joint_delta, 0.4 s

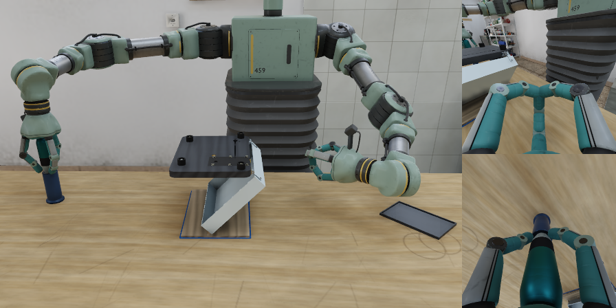R joints 86 70 -92 62 -119 98 31, 477 -624 103, 3 -1 -100, -35 94 -2, 29, tips 0 -20 146, 26 11 147, -17 12 147. L joints 61 19 -66 40 -102 153 129, 457 77 130, -71 -71 -6, -64 61 47, 0, tips 0 7 132, 6 -3 132, -6 -3 131. Torso joints 316. Base. Camera 1416 -90 515, -93 -4 -37, -4 100 -1

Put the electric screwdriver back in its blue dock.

R511501498502494512496534t500478500i514512500m481509499 L500500500500500500501500t500496497i493504495m507504495
